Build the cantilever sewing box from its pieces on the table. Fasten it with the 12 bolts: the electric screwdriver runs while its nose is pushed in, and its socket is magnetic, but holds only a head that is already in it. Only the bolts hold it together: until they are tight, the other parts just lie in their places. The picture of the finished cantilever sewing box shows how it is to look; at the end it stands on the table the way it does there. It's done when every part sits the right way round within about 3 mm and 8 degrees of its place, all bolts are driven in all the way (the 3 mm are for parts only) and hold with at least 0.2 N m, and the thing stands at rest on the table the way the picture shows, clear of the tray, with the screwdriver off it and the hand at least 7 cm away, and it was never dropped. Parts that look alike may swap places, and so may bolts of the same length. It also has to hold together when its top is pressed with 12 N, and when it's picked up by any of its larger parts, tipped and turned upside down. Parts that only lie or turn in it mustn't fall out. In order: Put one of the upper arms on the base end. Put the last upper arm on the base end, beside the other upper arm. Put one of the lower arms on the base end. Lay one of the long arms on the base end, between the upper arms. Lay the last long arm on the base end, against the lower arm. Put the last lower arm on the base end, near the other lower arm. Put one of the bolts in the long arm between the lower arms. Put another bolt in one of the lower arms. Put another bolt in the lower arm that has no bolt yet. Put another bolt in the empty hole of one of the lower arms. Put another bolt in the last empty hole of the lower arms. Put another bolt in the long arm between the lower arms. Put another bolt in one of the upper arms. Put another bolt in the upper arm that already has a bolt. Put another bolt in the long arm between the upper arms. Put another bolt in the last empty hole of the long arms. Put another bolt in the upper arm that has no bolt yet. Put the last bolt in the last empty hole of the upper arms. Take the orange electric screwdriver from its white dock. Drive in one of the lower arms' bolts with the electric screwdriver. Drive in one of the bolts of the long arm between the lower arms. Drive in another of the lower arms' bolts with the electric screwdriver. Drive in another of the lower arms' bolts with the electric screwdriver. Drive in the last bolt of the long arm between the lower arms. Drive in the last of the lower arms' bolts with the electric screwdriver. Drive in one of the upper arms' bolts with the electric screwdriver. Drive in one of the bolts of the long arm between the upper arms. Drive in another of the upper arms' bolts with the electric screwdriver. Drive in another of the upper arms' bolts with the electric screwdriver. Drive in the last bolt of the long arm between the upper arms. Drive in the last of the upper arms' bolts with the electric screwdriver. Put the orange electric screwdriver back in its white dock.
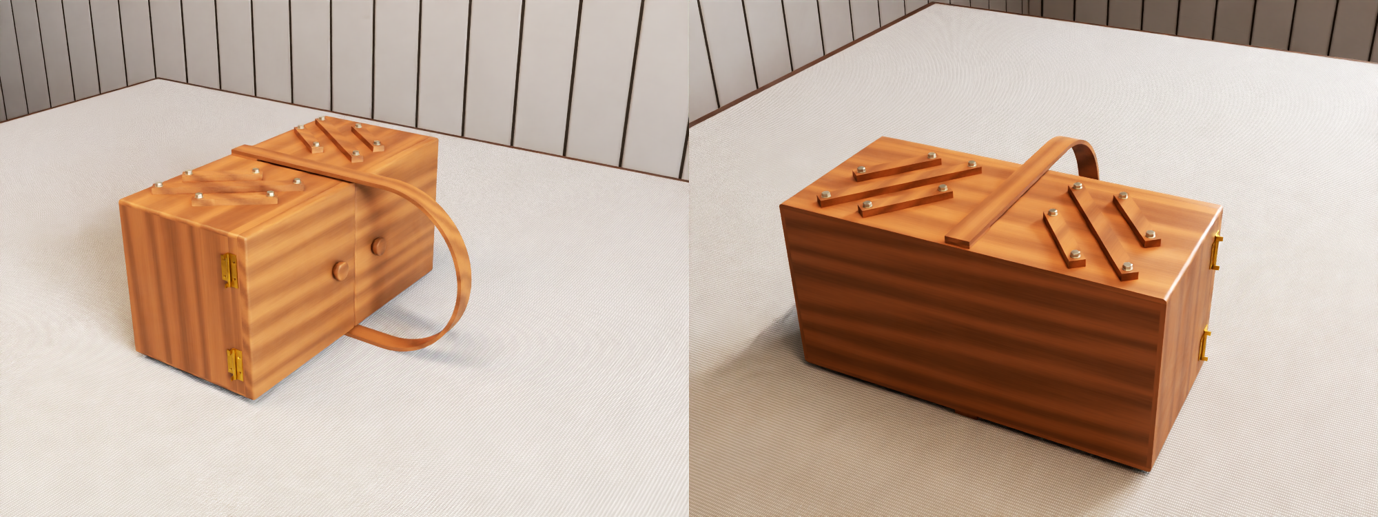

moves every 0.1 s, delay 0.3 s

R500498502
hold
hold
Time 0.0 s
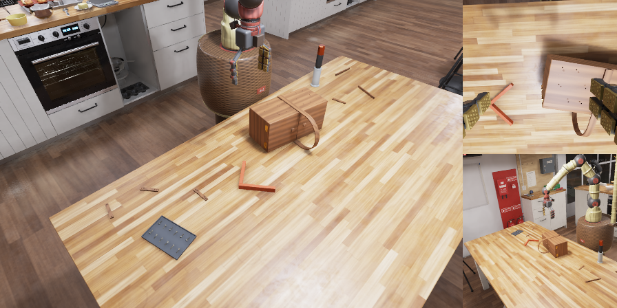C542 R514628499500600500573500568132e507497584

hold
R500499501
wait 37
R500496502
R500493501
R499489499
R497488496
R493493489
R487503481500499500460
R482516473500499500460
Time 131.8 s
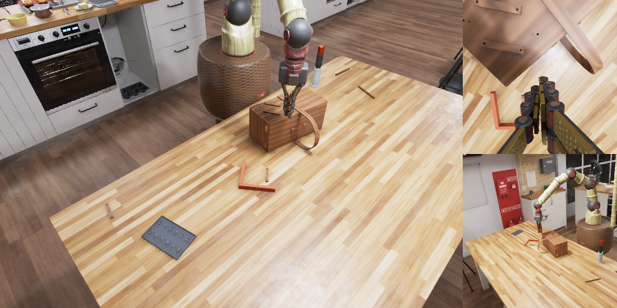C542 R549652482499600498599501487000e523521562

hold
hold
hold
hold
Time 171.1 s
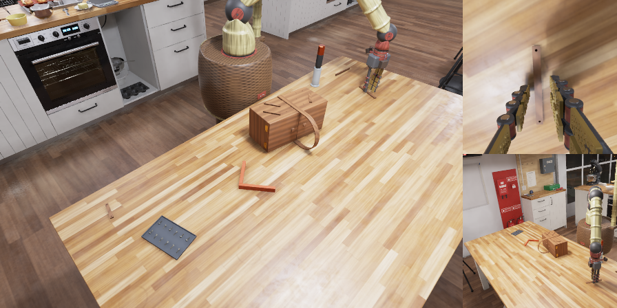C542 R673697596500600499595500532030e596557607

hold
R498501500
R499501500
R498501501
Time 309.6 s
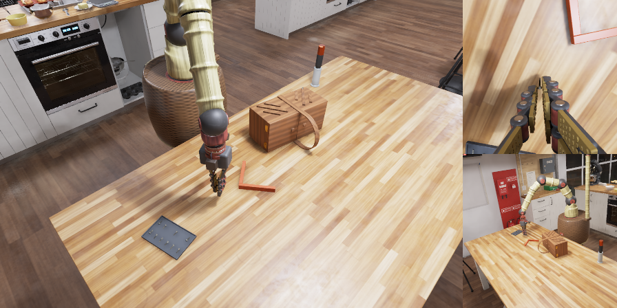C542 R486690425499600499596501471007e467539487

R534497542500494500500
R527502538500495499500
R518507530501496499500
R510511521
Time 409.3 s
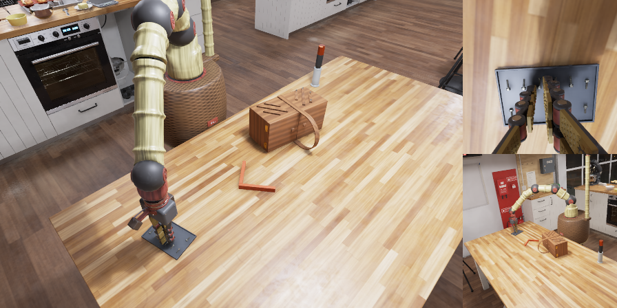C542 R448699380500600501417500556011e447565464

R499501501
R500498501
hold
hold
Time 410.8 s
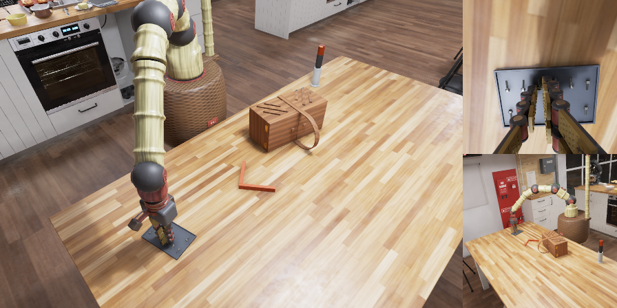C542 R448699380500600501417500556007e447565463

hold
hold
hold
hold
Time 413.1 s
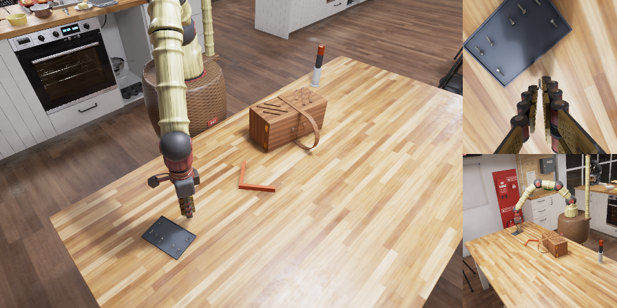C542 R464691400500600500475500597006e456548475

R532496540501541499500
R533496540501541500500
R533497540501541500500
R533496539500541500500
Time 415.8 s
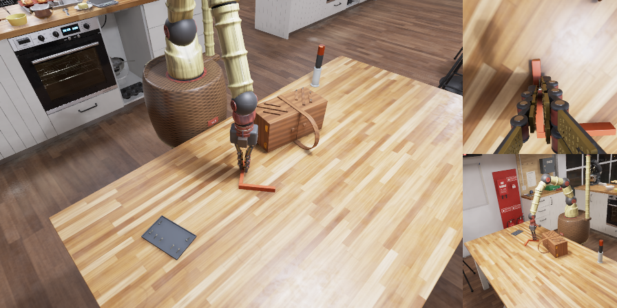C542 R508695455500600500599500484010e482535500

R500497501515499498500
R500497503518499497500
R499497502519500497500
R499498503520500497500
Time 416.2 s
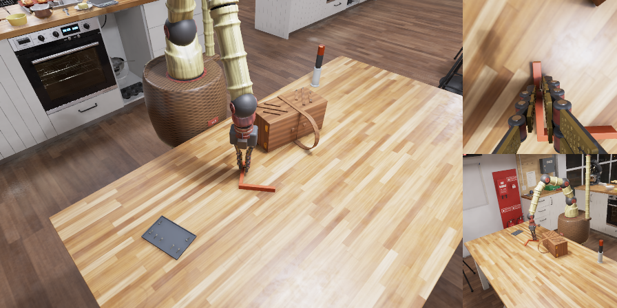C542 R508694455501600508599501485010e481536497

R500499501520500497500
R500499501520500497500
R500499499519500497500
R499499499519500497500
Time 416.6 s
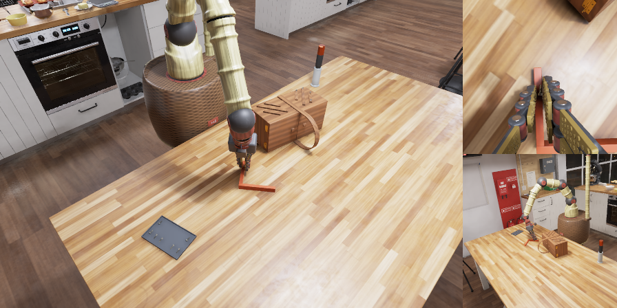C542 R508694456504594533599501486010e480543488

R498501499519500497500
R499501499520501497500
R499501499520501497500
R499500499520500497500
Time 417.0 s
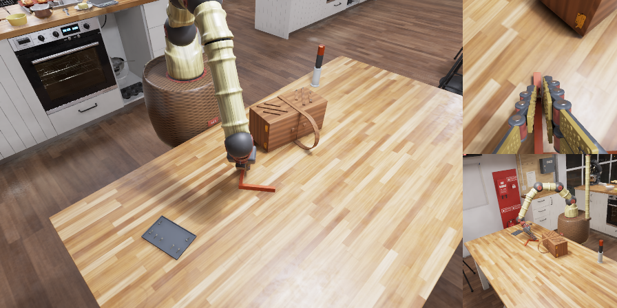C542 R508694455508580560599501486010e479559474

R499500500519500497500
R500501500519500497500
R500502500519500497500
R500502500519500497500
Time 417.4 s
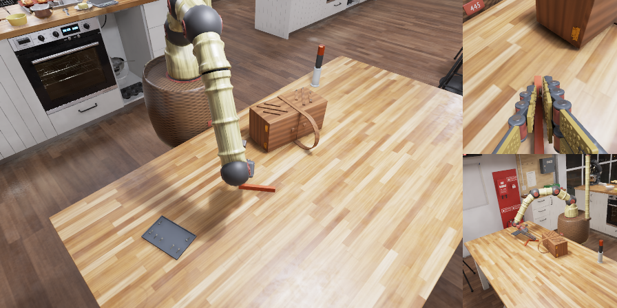C542 R507695454511563577599501486010e478573466

R499502500517500498500
R499501501512500499500
R499500502508500499500
hold
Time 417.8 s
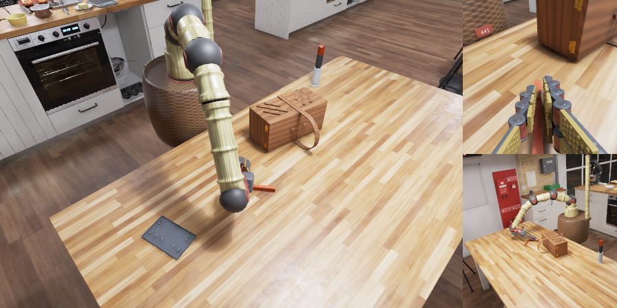C542 R507695452513540591599500486010e477592460

hold
hold
R500499501
hold
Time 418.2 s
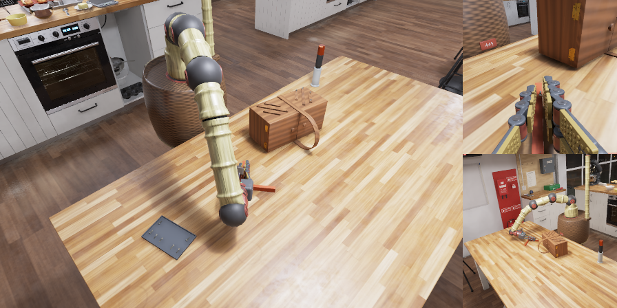C542 R507696452513528595599500486010e477603458

hold
hold
hold
R500499502
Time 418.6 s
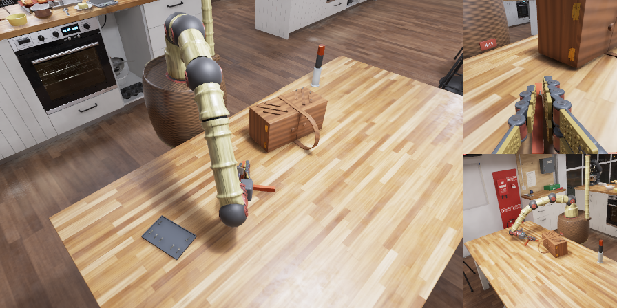C542 R507696452513528595599500486010e477603458

R500500502
hold
R500498502500500500490
hold
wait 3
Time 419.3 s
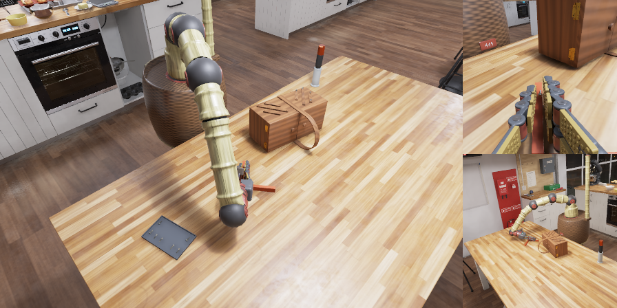C542 R507697452513527595599500486010e477603458

hold
hold
hold
hold
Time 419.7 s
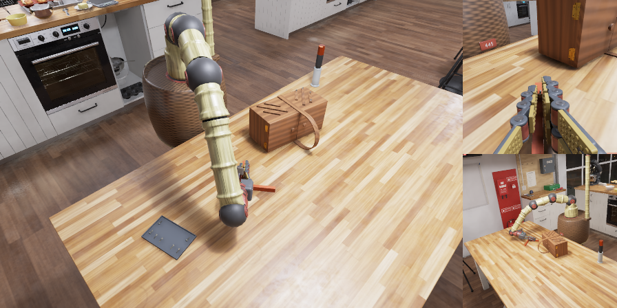C542 R507697452513527595599500486007e477603458

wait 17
R500496501
R500494501
R500488502
R500483503499500500500
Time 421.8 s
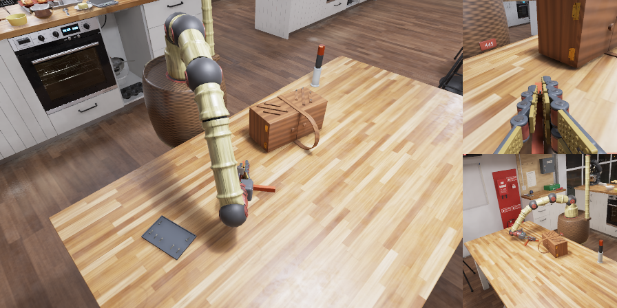C542 R507696452513527595599500486006e477603458

R502476504497500499500
R505474507494499499500
R510472511491499499500
R513472515488499498500
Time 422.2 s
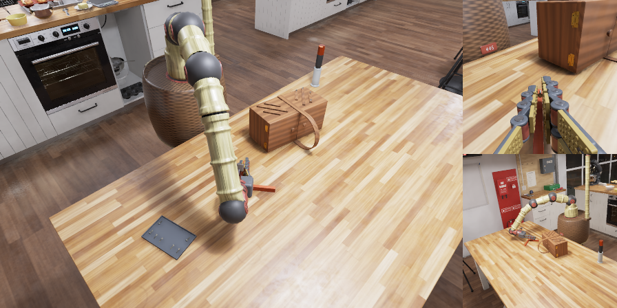C542 R507692453513528595599500486006e477599459

R515472519486498497500
R516471519484498497500
R516470519484497498500
R516470519484497498500
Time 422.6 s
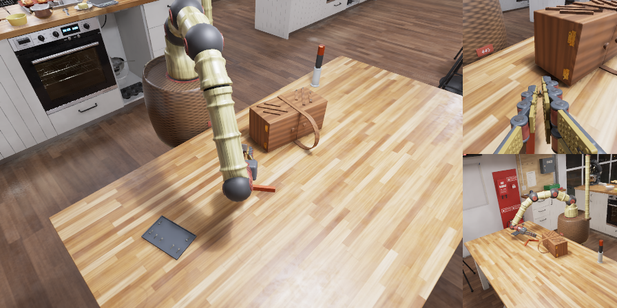C542 R512680458513543590599495488006e479574465

R517470520484497497500
R518469521484497497500
R519467522484497497500
R519467524484496498500
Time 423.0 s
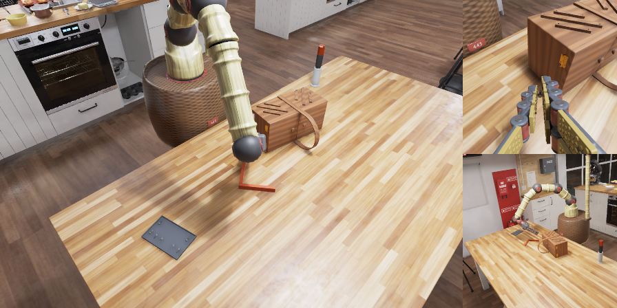C542 R519669466512561578599489493006e482551479

R519469526482495498500
R519472527481495498500
R522478532479494497500
R526483536477492497500
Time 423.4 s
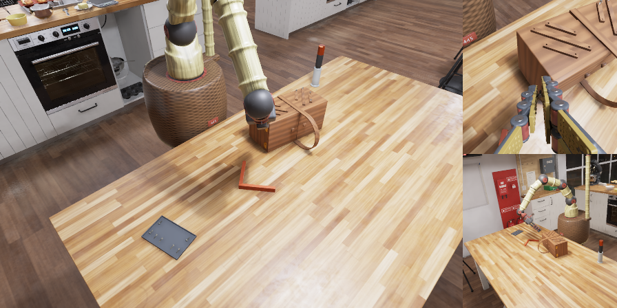C542 R526657476510578562599485502006e482530498

R531489539475491498500
R534493541475490499500
R536497543477489499500
R537498544479489499500
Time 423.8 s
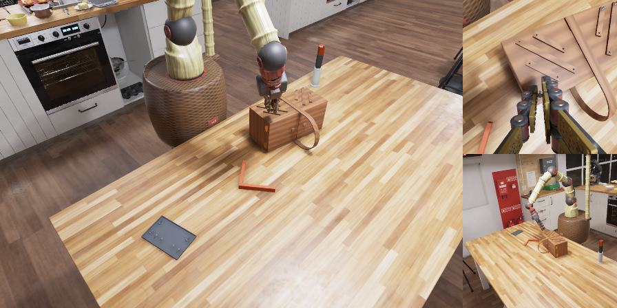C542 R535651488509591540598484515006e481518517

R536499544482489499500
R534498545484489500500
R529500540488490501500
R525502534491491501500
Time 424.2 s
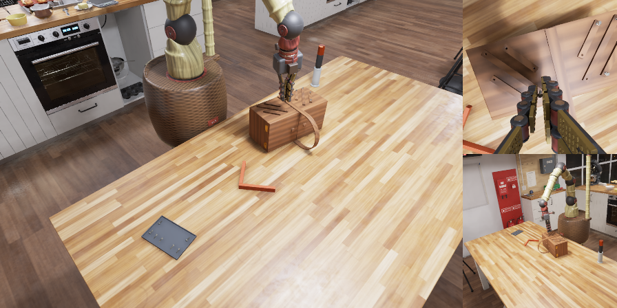C542 R550650505505599509594492533006e481511538

R517507522495494500500
R510510514498496499500
R502510506
R499507502500499500500
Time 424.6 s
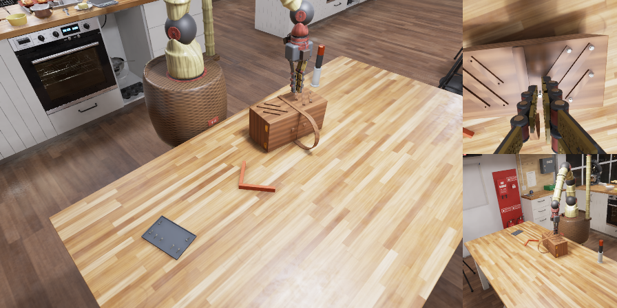C542 R562651521504600492588501547006e486510549

hold
R499500500
hold
hold
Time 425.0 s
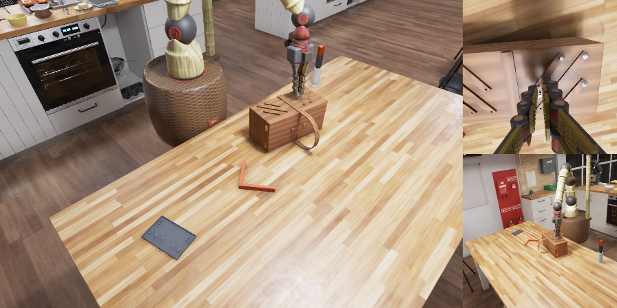C542 R564655523504600491587501549006e490512550

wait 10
R498499500
R497500500
R495501501500500499500
R495501501
R496501501
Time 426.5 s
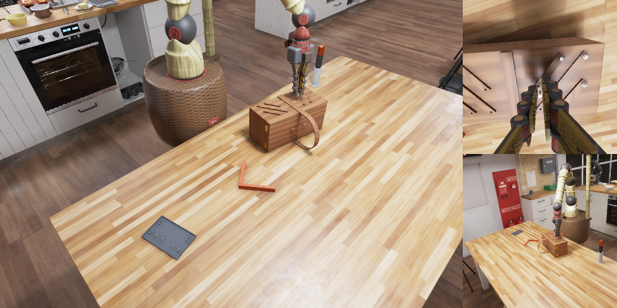C542 R564655523504600491587501549006e490513550

R498501500
R499501500
R499501499
R499501499
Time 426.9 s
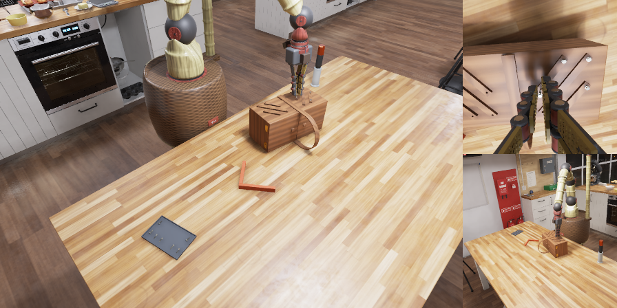C542 R563656523505600491587500549006e490513550

hold
R499500500
R498500500
R498501500
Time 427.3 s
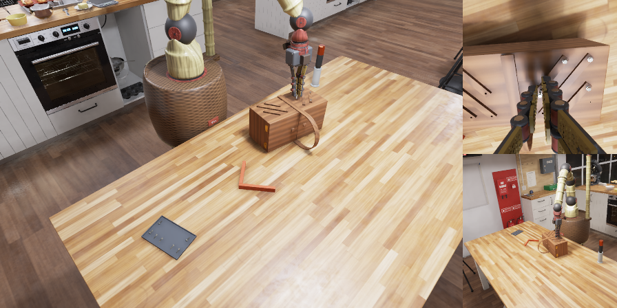C542 R563658523504600491587500549006e491513550

R498501500
R498502500
R499498500
hold
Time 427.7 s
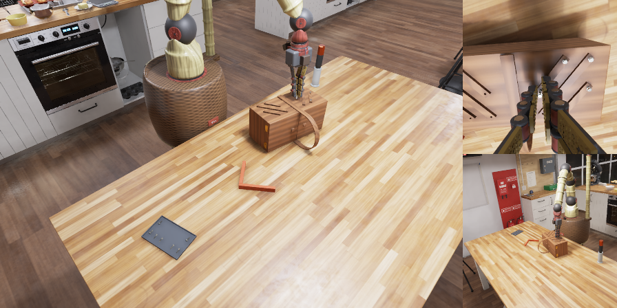C542 R563658523505599491587500549006e491513549

hold
R498499500
hold
hold
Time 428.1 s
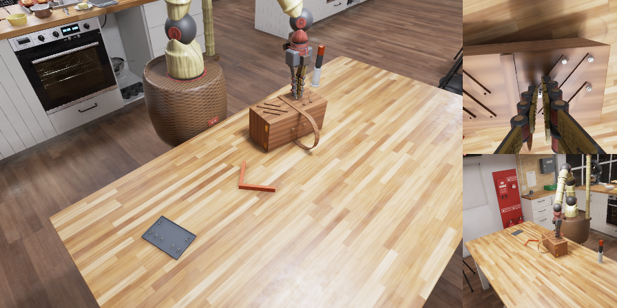C542 R563658523505600491587500549006e491513549

hold
R498498500
R498496500
hold
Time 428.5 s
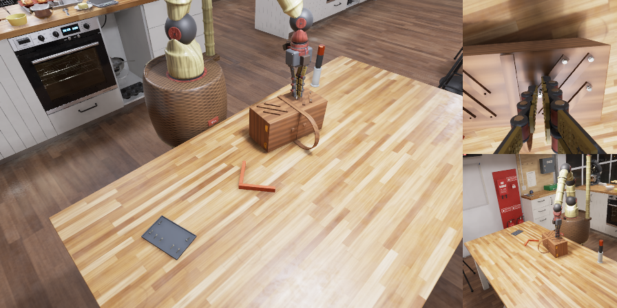C542 R563658523505600491587500549006e491513549

R498496500
hold
hold
hold
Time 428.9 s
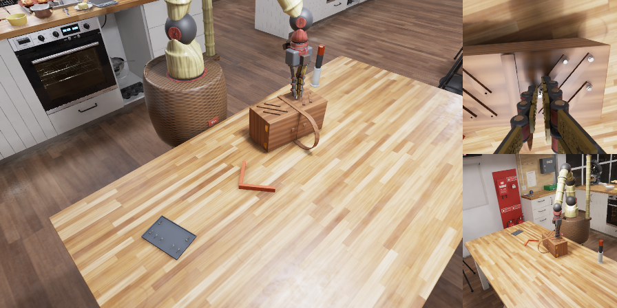C542 R563657523504600491587500549006e490513550

hold
R499498501
R499499501
R499499501
hold
R499499500
R499500500
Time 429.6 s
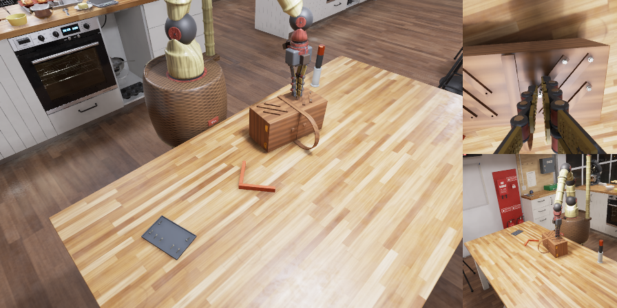C542 R563657523504600491587500549006e490513550

hold
R499500501
R499500501
R499501500
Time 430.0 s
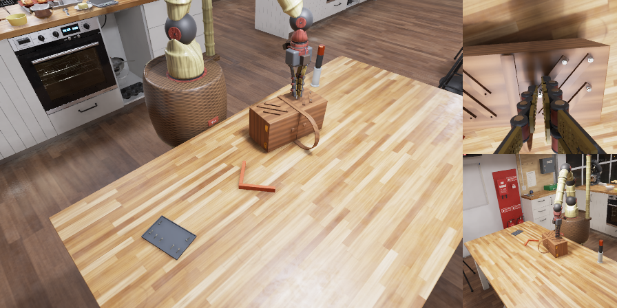C542 R563658523504600491587500549006e491513550

R499501500
R499501500
hold
R498500500
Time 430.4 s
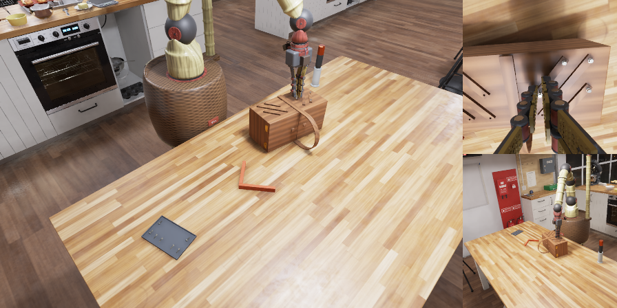C542 R563659523504600491587501549006e491513550

R498500500
R498500500
R499500500
R499501501
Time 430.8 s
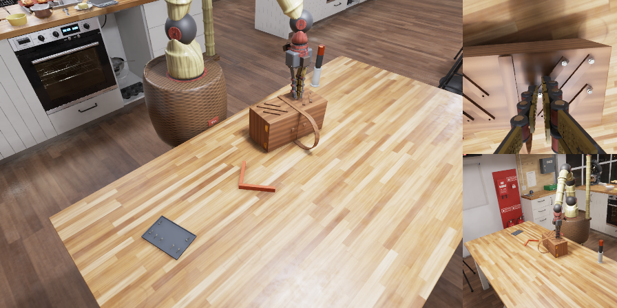C542 R563660523504600491587500549006e492514549

R499501501
hold
hold
R499499500500500500500
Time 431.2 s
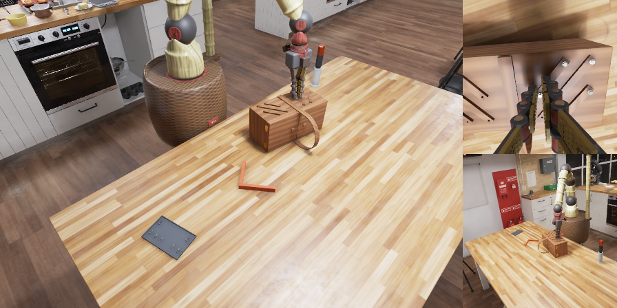C542 R563660523505599491587501549006e492514549

hold
hold
hold
hold
hold
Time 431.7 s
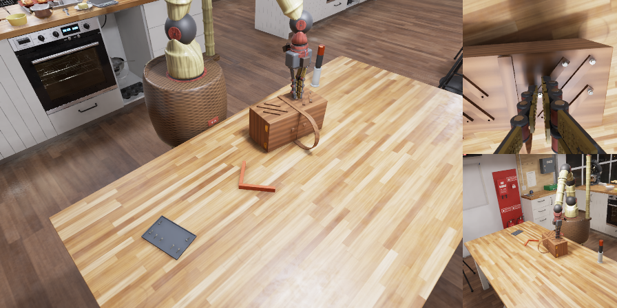C542 R563660523504599491587501549006e492514549

R499499500500500500514
R499499500500500500506
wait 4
R498499500
hold
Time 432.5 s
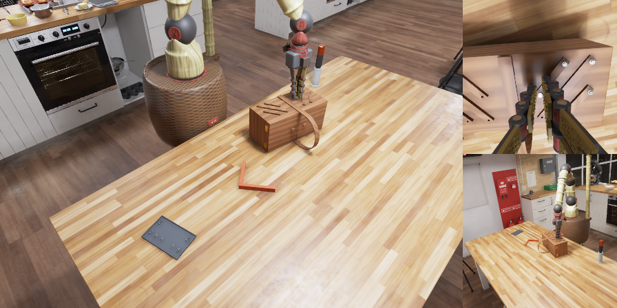C542 R563660523504599491587501549013e492514549

hold
hold
hold
hold
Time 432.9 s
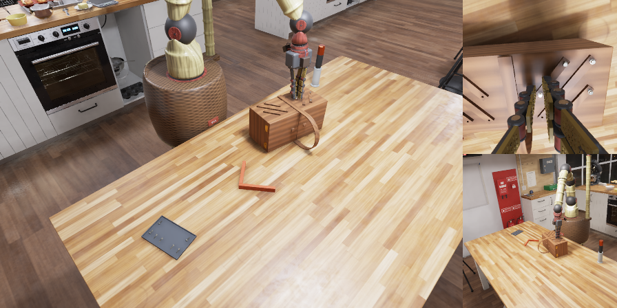C542 R563660523504599491587501549012e492514549

hold
hold
hold
hold
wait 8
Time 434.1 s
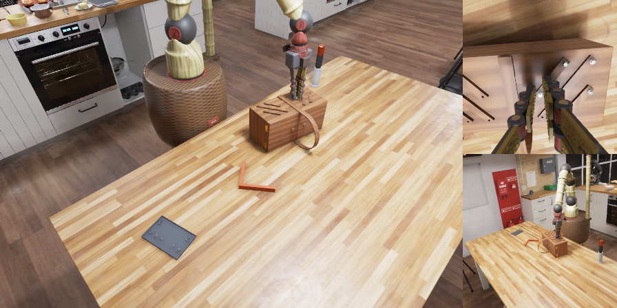C542 R563660523504599491587501549012e492514549

hold
hold
hold
hold
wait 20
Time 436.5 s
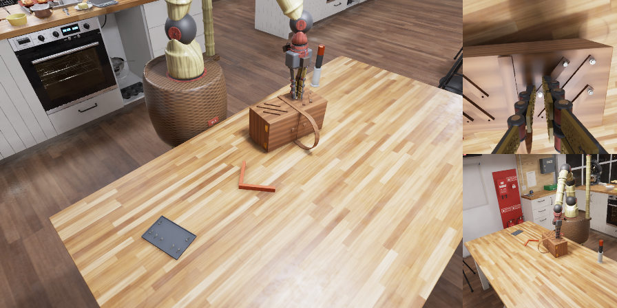C542 R563660523504599491587501549012e492514549

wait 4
R499497501
R498494501
R496488498500499500500
R493484494500498500500
R485484485500494500500
R477487476500490501505
R468492466500487502500
